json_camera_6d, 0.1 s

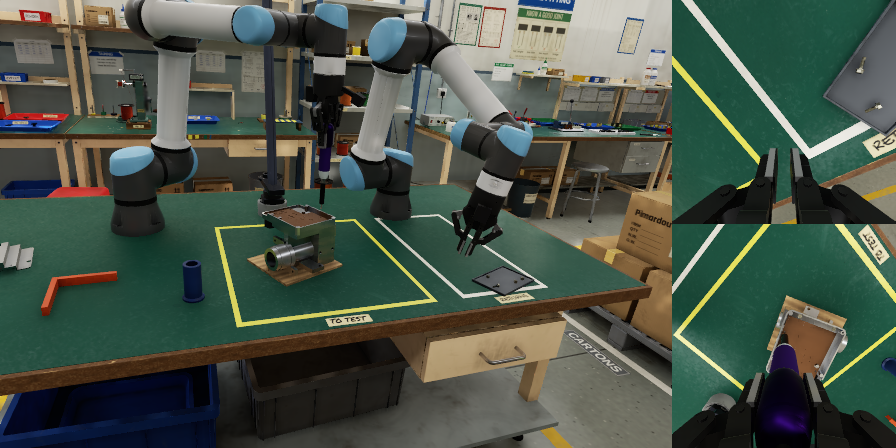R -24 -216 1125, -5 93 37, -44 31 -84, 34. L 323 53 1118, -28 88 38, 90 37 -22, 11. Camera 544, 7 -93 -36
{"right": {"position": [-0.024, -0.216, 1.125], "rotation": [0.894, 0.209, -0.395, -0.444, 0.307, -0.842], "gripper": 0.034}, "left": {"position": [0.323, 0.053, 1.118], "rotation": [0.332, -0.278, 0.901, 0.901, 0.375, -0.216], "gripper": 0.011}}

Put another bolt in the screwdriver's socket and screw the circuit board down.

{"right": {"position": [-0.024, -0.217, 1.125], "rotation": [0.894, 0.210, -0.395, -0.444, 0.307, -0.842], "gripper": 0.024}, "left": {"position": [0.353, 0.070, 1.119], "rotation": [0.576, -0.200, 0.792, 0.794, 0.367, -0.485], "gripper": 0.011}}
